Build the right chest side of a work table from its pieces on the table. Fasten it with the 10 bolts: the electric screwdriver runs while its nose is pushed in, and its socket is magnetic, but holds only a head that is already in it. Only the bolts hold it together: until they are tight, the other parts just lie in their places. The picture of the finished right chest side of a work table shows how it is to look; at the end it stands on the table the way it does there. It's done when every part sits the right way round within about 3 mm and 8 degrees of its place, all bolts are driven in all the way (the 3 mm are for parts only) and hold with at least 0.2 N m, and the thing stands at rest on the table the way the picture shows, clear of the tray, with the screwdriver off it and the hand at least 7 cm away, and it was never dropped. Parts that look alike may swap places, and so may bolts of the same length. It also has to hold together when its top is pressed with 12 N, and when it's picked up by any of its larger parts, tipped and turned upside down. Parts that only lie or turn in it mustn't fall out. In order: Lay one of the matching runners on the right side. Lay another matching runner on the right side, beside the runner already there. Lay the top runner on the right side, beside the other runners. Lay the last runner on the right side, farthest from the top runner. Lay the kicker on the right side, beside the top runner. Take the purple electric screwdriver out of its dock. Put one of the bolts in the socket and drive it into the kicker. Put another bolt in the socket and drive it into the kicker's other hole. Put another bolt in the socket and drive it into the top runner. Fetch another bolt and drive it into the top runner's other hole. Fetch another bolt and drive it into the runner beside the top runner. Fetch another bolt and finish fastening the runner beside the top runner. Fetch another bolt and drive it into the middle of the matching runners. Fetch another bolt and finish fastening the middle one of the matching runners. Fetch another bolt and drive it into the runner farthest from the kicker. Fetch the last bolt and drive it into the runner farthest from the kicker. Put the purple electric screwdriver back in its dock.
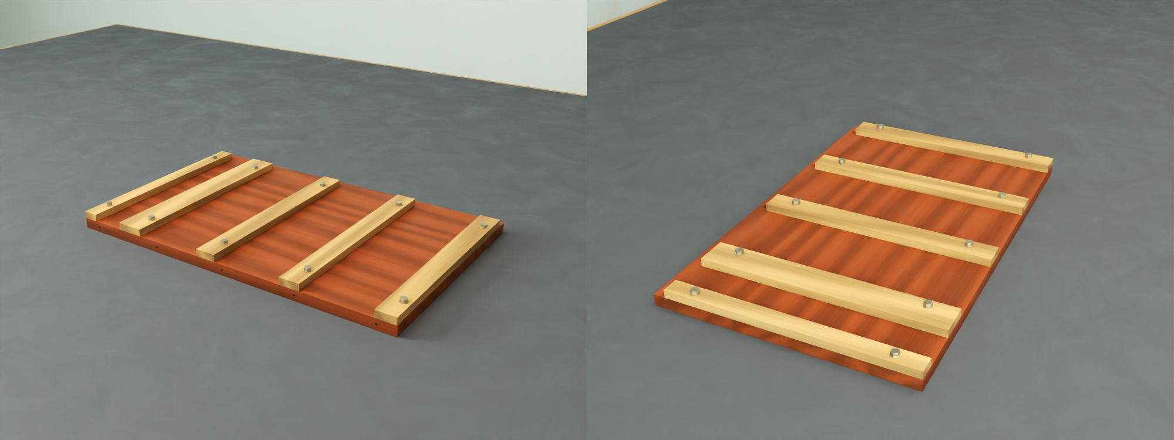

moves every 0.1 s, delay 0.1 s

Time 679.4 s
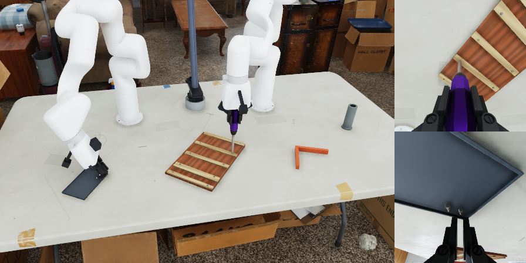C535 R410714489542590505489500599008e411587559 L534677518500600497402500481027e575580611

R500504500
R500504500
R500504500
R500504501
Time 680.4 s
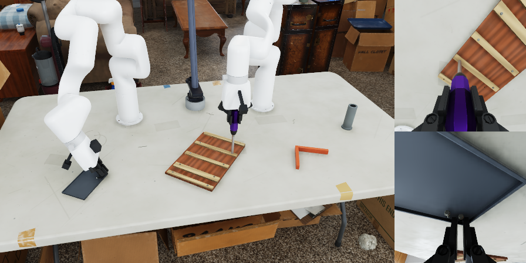C535 R410716489542591505488500599007e411588558 L534677518500600496402500481027e575580611

hold
hold
hold
hold
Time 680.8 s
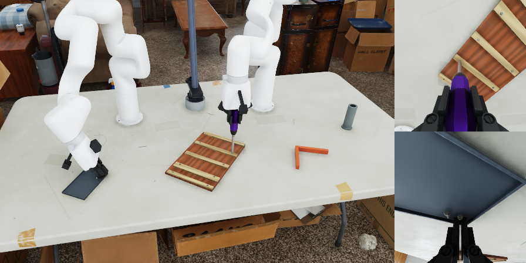C535 R410716489542591505488500599002e411588558 L534677518500600496402500481027e575580611

hold
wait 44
R501500501 L500504501
R501494501500499500500 L500500501
R504486501498494500500 L503497501499500502500
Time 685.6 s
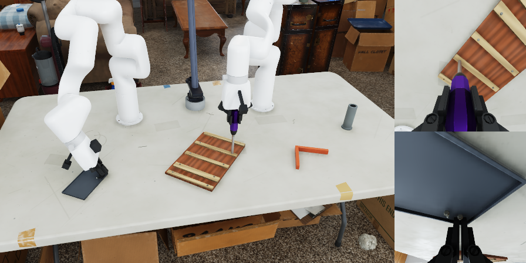C535 R410716489542591505488500599002e411588558 L534677518500600496402500481027e575580611

R511478502493486499500 L507500502499500505500
R521477505489476497500 L512501502498499508500
R529481508486469496500 L515501502498500510500
R533485509484465496500 L517502502497500512500
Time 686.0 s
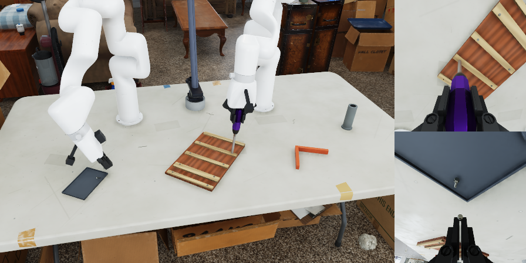C535 R417707490543590505463513592002e413584565 L537676518491599495402490481027e576580615

R535488510483464496500 L519504503497500513500
R536490510483463495500 L519505504497500514500
R536493510483464495500 L520506504497499514500
R536495510482464495500 L516502503497499511500
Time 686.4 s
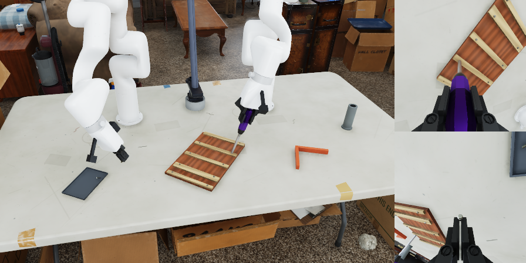C535 R432702495546589507423536552002e416582572 L546678520470595491407469482027e578580621

R534496510482464495500 L508493501499499505500
R535496510482464495500 L500480499501497500500
R536495509481465495500 L492471497503495499500
R537495509481464495500 L482469496504493500500
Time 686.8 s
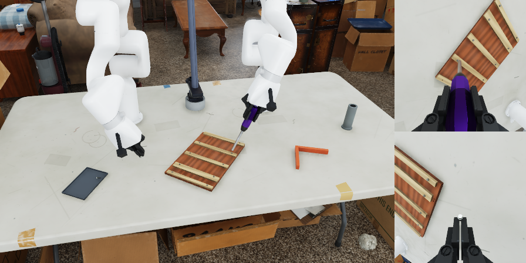C535 R448700499548587508413548495002e418581576 L548673520464592489410462479027e579580625

R537496511480464495500 L472470494504491501500
R537495510480464494500 L465474493504490501500
R535496510481466494500 L462480493504490501500
R536496509480465494500 L461482492504491502500
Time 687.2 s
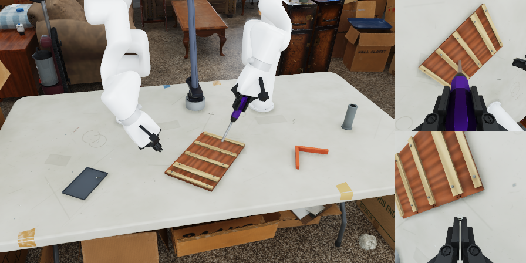C535 R465698503551586509439543433002e421580580 L533661517464593490415463462027e578580625

R538498510479464494500 L462483492504491501500
R537500509479465494500 L468487493503492501500
R537502510479465494500 L474491495502495501500
R534504509480468494500 L483497496502496501500
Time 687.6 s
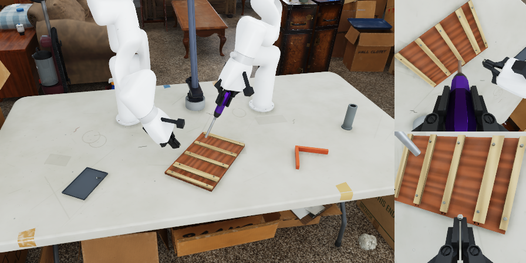C535 R482698507553584510489519402002e423581579 L519656515464593490420464451027e576580619

R528508507484475495500 L490501497
R522511505489482497500 L493504499500499501500
R515512504494490498500 L496504499
R509510502497497499500
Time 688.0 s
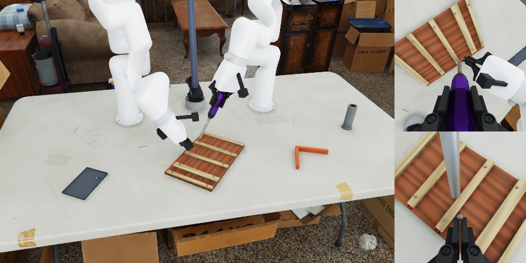C535 R491702510554583511517501402002e426582573 L516657514464593490422464449027e576580617

R506508501
R504504501499500500500
hold
R500500500
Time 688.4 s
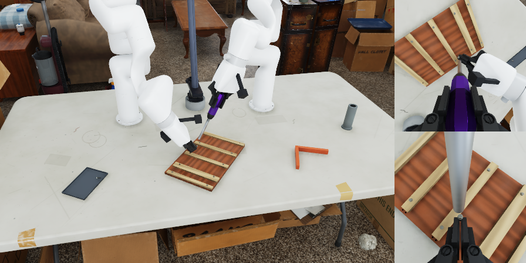C535 R493704510555583510518500402002e427583571 L516657514464593490422464449027e576580617

L500500500
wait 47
L500501500
L499503500
L499505500
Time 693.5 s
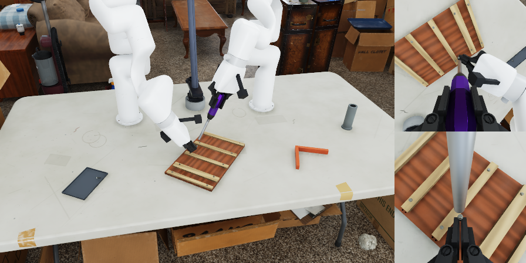C535 R493704510555583510518500402002e427583571 L516658514464593490422464449027e576580617

L498505500
L498505499
L498505499
L499504499
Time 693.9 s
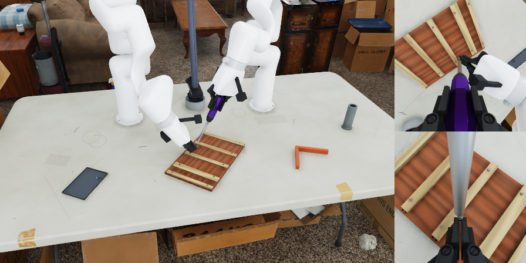C535 R493704510555583510518500402002e427583572 L515660513464593490422464449027e575580616

L498504499
L498505499
L499504500
L500503499
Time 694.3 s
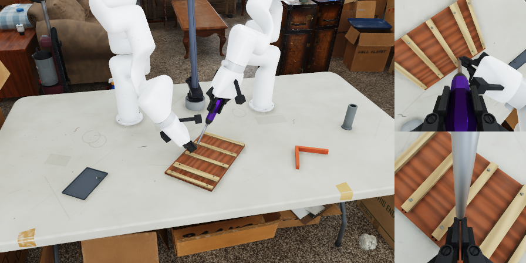C535 R493704510555583510518500402002e427583572 L514663513464593490422464449027e575580614

L499502499
L499502500
L499501500
L500502500
